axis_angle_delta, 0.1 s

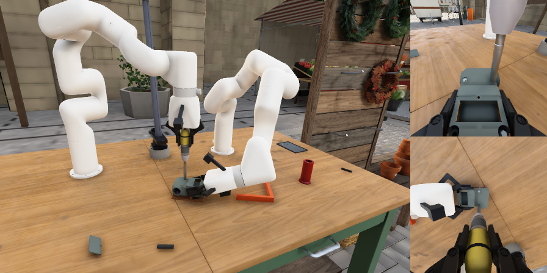R 360 11 211, -1 0 -100, -52 -86 0, 31. L 399 34 43, -50 -80 -34, -85 53 0, 62. Camera 1054 -230 480, -86 39 -33, 41 91 3

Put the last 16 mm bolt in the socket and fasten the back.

right position: -0.1 0.0 0.6; rotation: 0.02 -0.02 1.00 1.6; gripper: 0.1
left position: 0.0 0.0 0.0; gripper: 5.2
